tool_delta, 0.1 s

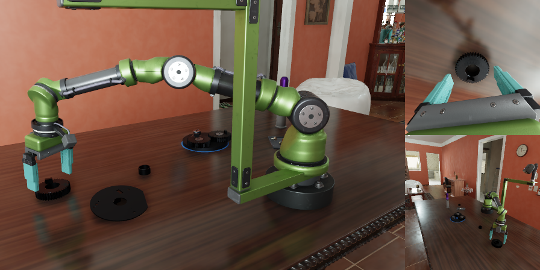R -388 369 745, -13 99 6, -42 0 -91, 94. Camera 1175, 0 33 94, 100 0 0

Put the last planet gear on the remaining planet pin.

R503500521
